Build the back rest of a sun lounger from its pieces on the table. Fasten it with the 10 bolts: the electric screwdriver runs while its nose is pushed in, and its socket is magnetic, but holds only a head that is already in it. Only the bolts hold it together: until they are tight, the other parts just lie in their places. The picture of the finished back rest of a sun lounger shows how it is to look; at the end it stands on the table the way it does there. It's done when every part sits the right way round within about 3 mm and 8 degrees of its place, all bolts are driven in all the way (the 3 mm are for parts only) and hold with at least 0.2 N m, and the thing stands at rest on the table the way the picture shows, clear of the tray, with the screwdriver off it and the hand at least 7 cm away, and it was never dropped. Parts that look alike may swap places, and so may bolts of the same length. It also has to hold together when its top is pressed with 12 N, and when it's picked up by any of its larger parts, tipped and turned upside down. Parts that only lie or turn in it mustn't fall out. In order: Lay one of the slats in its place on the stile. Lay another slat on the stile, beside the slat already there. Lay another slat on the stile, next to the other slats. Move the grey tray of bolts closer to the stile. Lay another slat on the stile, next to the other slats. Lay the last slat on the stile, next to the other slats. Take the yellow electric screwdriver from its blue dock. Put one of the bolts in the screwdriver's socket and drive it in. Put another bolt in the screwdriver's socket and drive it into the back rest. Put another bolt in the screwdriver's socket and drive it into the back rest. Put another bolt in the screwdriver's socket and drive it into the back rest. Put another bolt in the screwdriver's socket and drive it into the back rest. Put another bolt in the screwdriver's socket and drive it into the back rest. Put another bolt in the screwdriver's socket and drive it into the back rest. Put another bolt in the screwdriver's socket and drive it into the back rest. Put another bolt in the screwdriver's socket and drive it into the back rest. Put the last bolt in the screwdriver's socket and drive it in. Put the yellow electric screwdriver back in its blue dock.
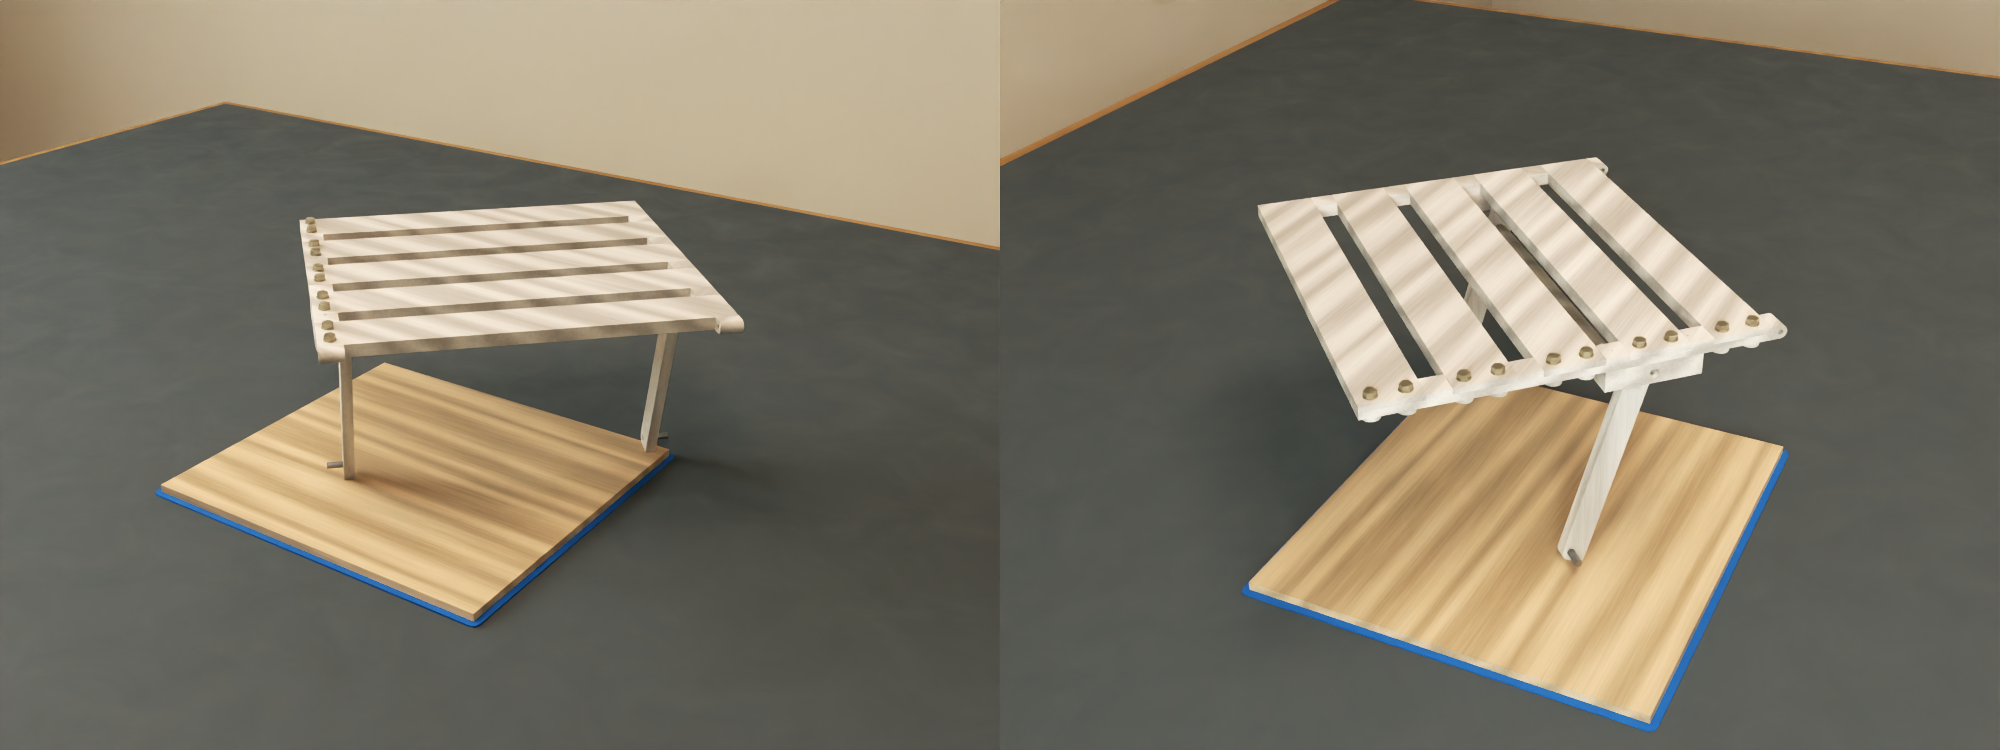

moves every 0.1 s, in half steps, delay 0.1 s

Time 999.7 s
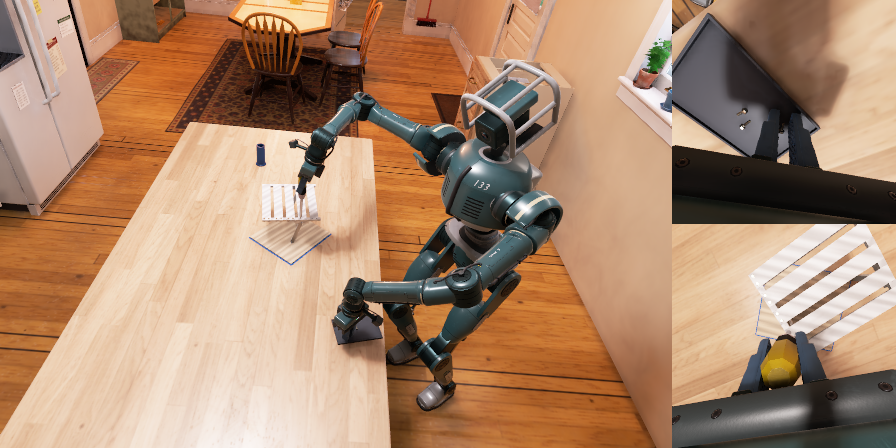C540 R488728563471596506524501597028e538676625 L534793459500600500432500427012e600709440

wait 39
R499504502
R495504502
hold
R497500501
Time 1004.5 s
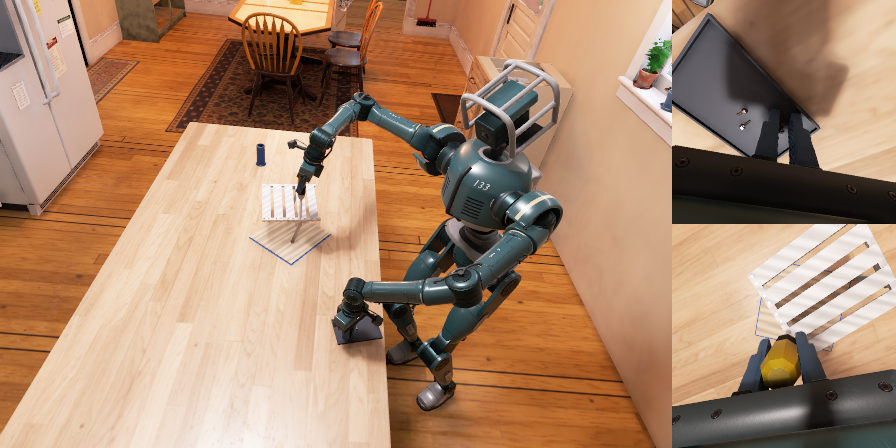C540 R487728563472596506524501597028e538677625 L534793459500600500432500427012e600709440

hold
R500498500502500501500
hold
hold
hold
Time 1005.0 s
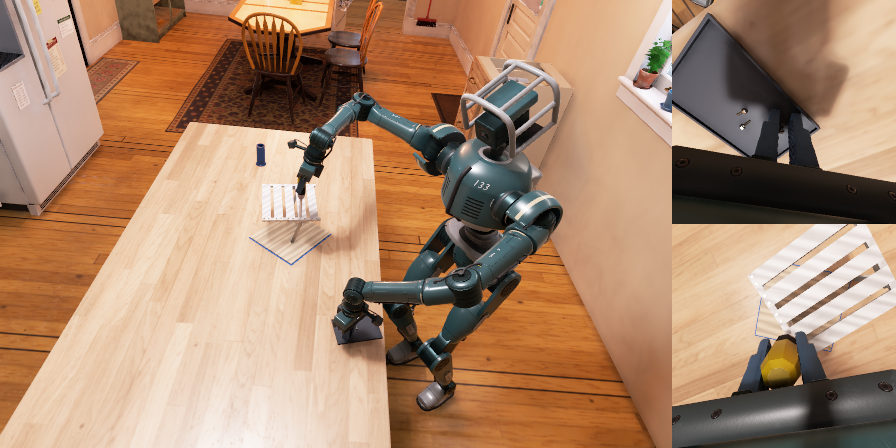C540 R487728563472596507524500597028e538676625 L534793459500600500432500427012e600709440

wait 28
R500500500 L500500500500500500488
R503500499
R504502499
R503504499
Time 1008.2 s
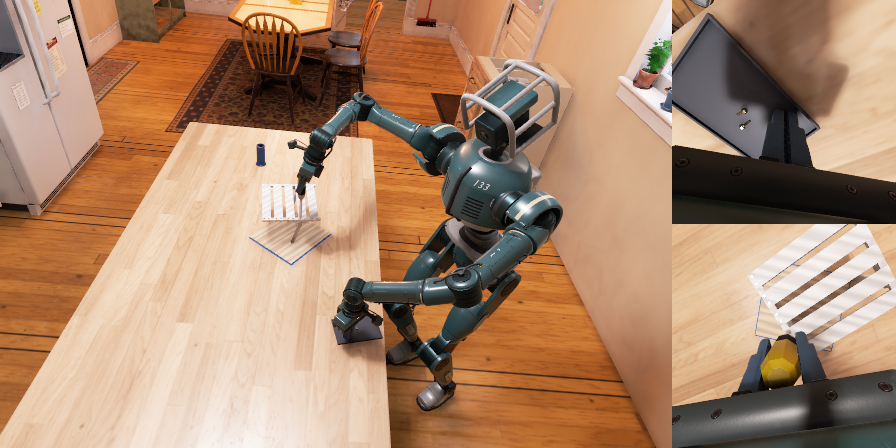C540 R488729563472596507524500597028e538677625 L534793459500600500432500427002e600709440

R502504501
R500502500
R499504502
R499506502
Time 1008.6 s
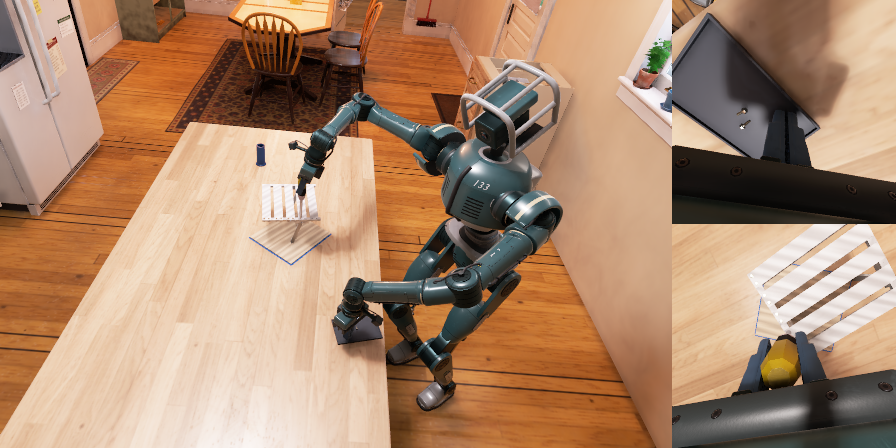C540 R488729563472596507524500597028e538677625 L534793459500600500432500427002e600709440

R499510502
R499512502
hold
R497510501
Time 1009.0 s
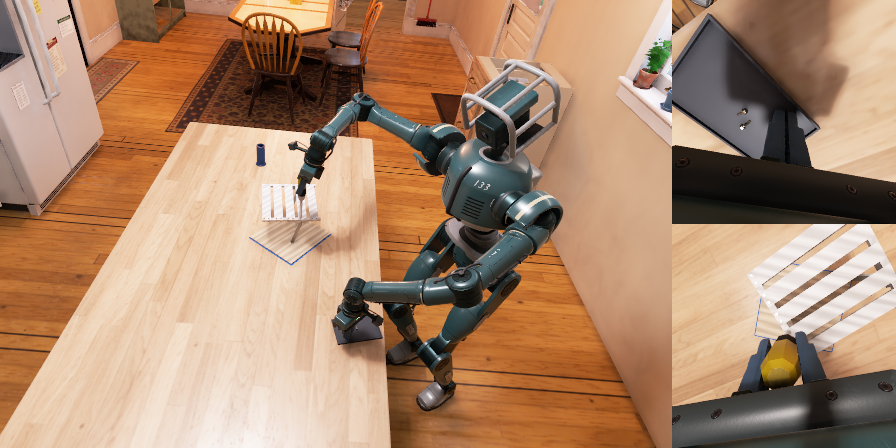C540 R488730563472596506524500597028e538677625 L534793459500600500432500427002e600709440

R497512501
hold
hold
hold
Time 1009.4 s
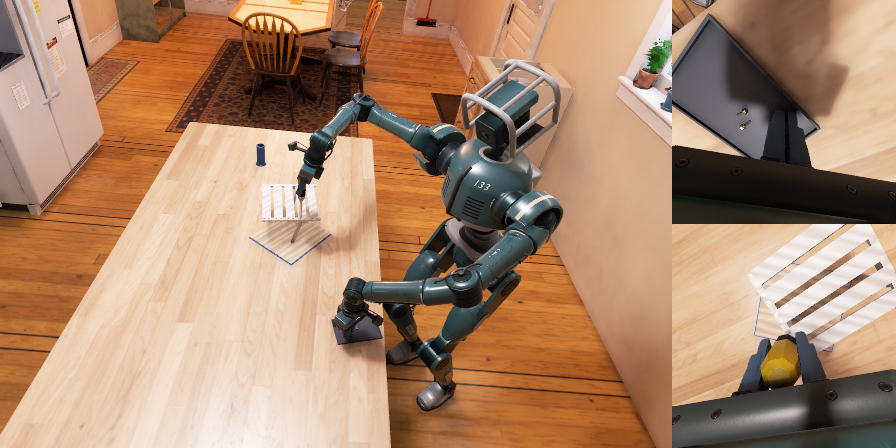C540 R488730563472596507524500597028e537677625 L534793459500600500432500427002e600709440

hold
hold
hold
hold
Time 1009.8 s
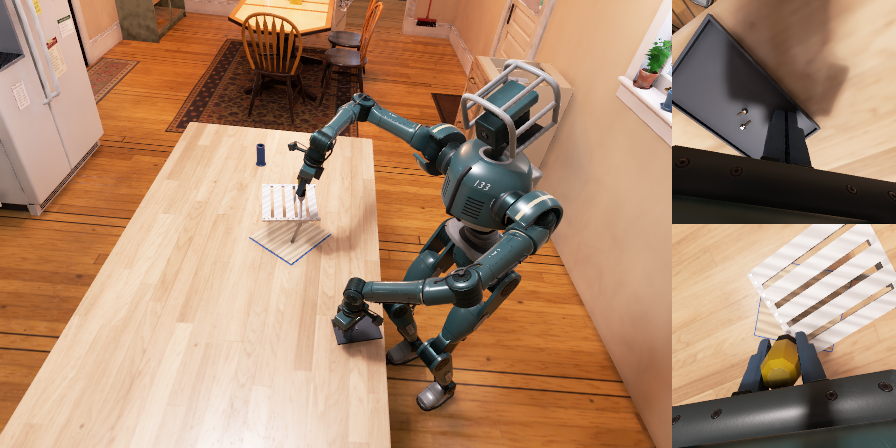C540 R488730563472596507524500597028e537677625 L534793459500600500432500427002e600709440

hold
R499508502
hold
hold
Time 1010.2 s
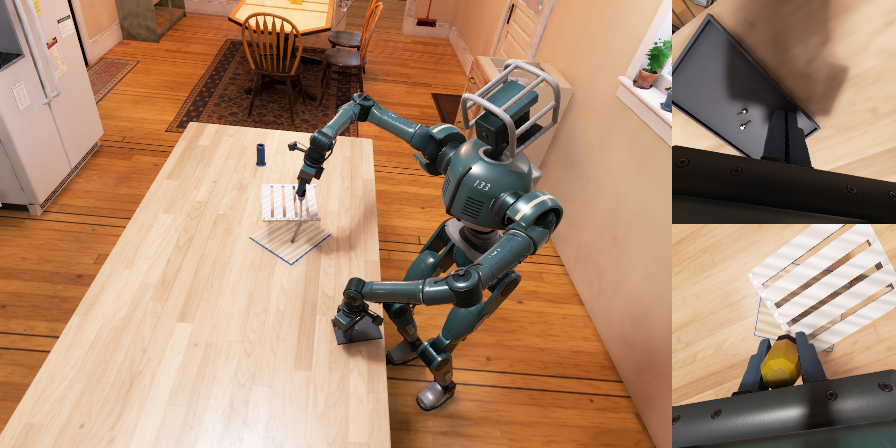C540 R488730563472596507523500597028e537677625 L534793459500600500432500427002e600709440

hold
hold
hold
hold
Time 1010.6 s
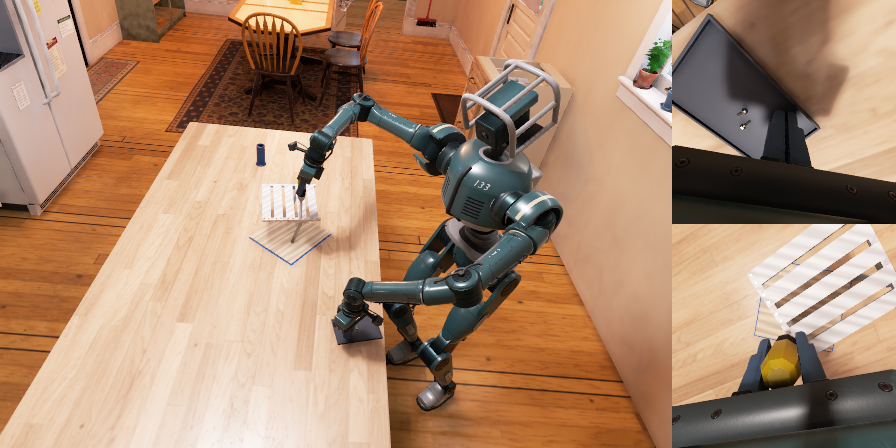C540 R488730563472596507523500597028e538677625 L534793459500600500432500427002e600709440

hold
hold
hold
hold
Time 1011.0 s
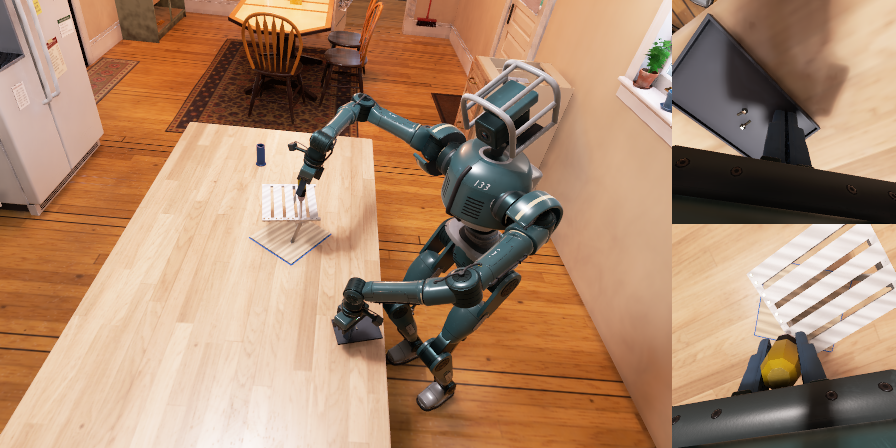C540 R488730563472596507523500597028e538677625 L534793459500600500432500427002e600709440

hold
hold
hold
hold
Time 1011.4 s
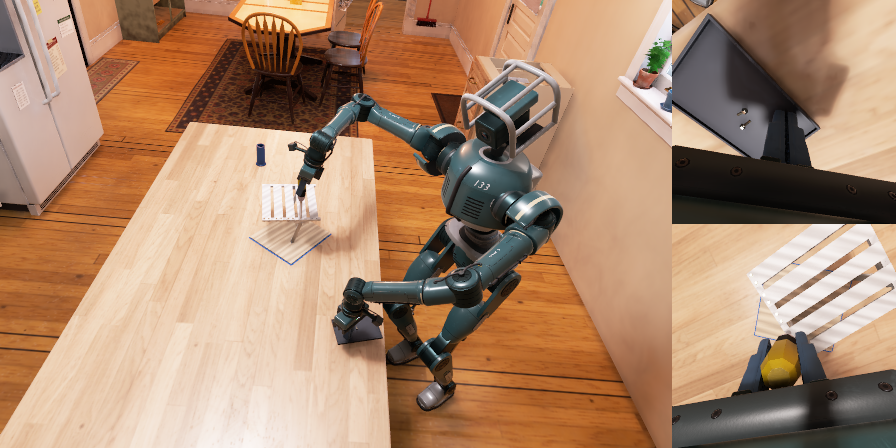C540 R488730563472596507523500597028e538677625 L534793459500600500432500427002e600709440

hold
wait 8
L500500500
R499508502 L500496500
L500488500
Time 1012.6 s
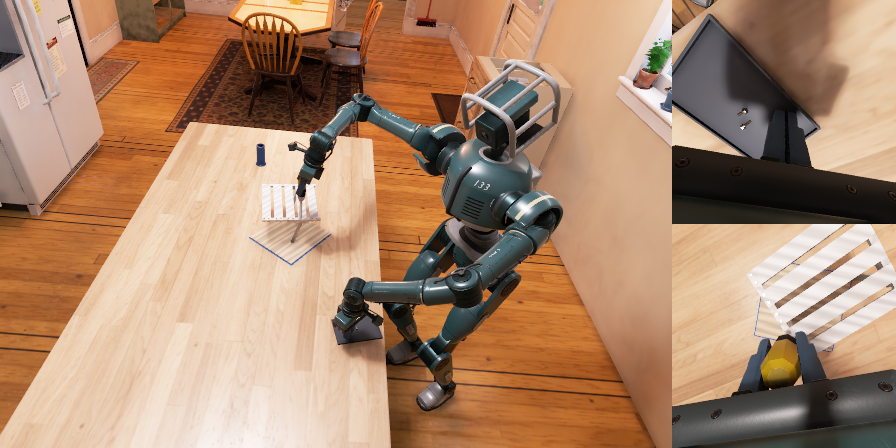C540 R488730563472596507524500597028e538677625 L534793459500600500432500427002e600708440

R499510502 L499478502502500501500
L498470506506502502500
L493462512511506506500
L489458524516508508500
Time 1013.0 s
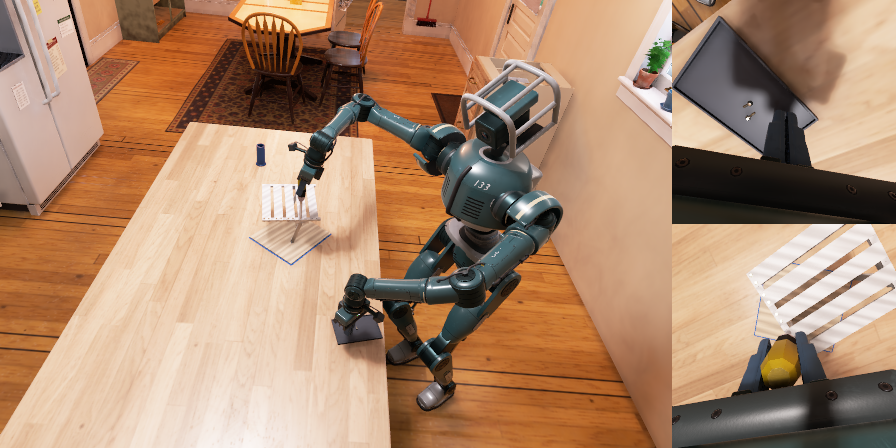C540 R488730563472596507523500597028e537677625 L534788460498600503431501428002e601706438

R499510502 L486460533519508511500
L483462543521508512500
L481466546521510512500
R499510502 L480472550519510511500
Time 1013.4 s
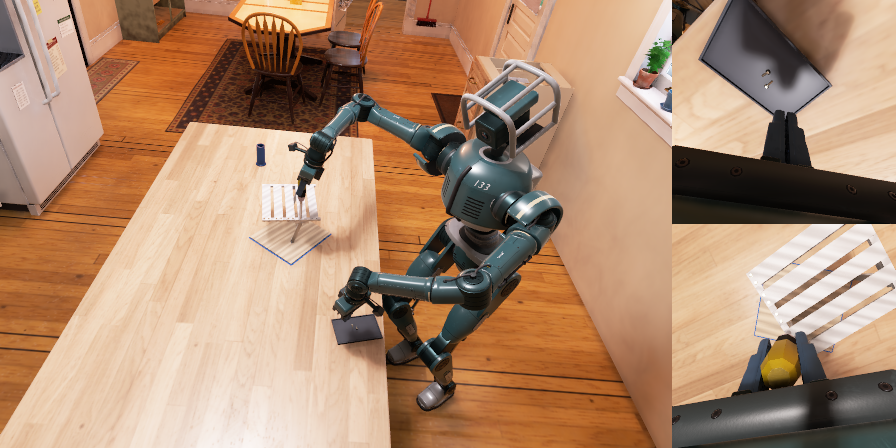C540 R488731563472596507523500597028e537677625 L531779468490598518426505433002e604704435

L478476554519508511500
R499510502 L476476555519508513500
L478478554519508513500
L478480554519508513500
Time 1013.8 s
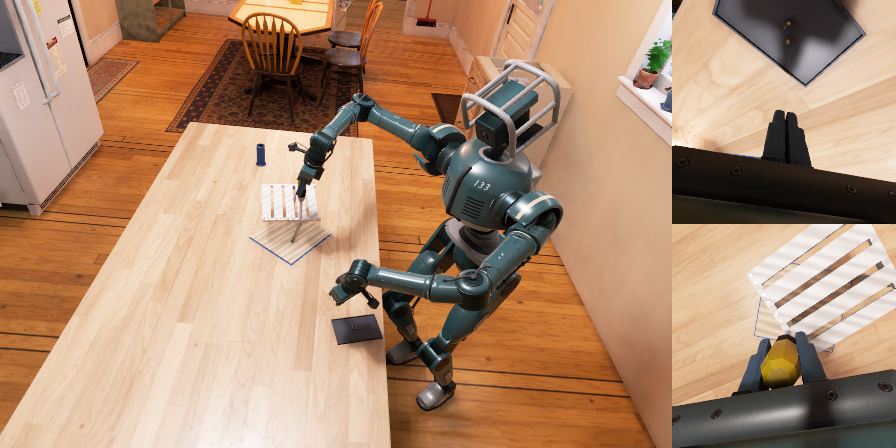C540 R488731563472596507524500597028e537677625 L525772481482592534421507440002e603706436

L477480553519506513500
L477478553519506513500
L478480554517508512500
L478480556518508515500
